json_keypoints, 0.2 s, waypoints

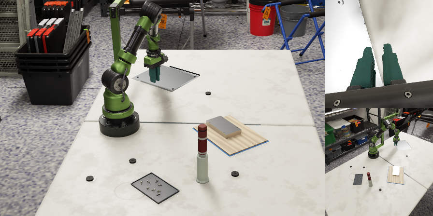R 104 381 51, -1 0 -100, -59 -81 0, 17. Camera 422 -1718 1019, -12 87 -47, 99 11 -4
{"arm": {"points": [104.3, 380.3, 171.5, 114.4, 395.4, 51.4, 92.9, 365.7, 51.5]}}

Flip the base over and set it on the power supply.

{"arm": {"points": [81.1, 406.2, 164.5, 90.8, 421.5, 44.4, 70.1, 391.3, 44.5]}}
